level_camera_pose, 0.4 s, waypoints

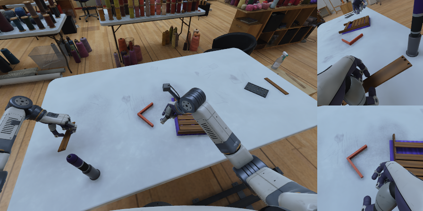R 14 534 373, -57 78 -25, 16 40 90, 27, tips 16 18 107, 16 76 107, 6 44 74, -10 40 66, -21 39 59. L -449 598 319, 15 94 -30, -95 4 -32, 15, tips 17 -26 107, 17 -67 108, 6 -45 62, -10 -43 56, -22 -42 51. Base. Head -3 49. Camera 684, 0 76 65, 100 0 0
R504633343443578475516540590027t500500500i500500500m500500500r500500500l500500500 L388650330515594470405504468015t500500500i500500500m500500500r500500500l500500500 B500500500 E500500

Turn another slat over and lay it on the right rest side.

R490624343415547476515565575027 L404642332537578450421498438000t500491496i502510496m500500501l501500501
